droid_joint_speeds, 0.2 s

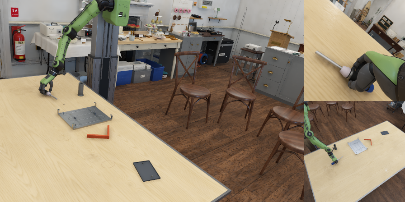R joints -22 41 49 -25 94, 153 -626 780, -1 -1 -100, 21 -98 0, 29, tips 16 26 124, 23 70 126, 7 70 125, -10 43 56. Torso joints 902. Base. Camera 2032 -1304 1657, -67 63 -40, 63 76 15

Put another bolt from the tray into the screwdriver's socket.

[-0.02, 0.00, 0.04, -0.02, 0.02, 0.65, -0.002, -0.017, 0.002, 0.000, 0.019, 0.001, 0.000, 0.015, 0.001, 0.000, 0.000, 0.000, 0.000, 0.000, 0.000, 0.00]
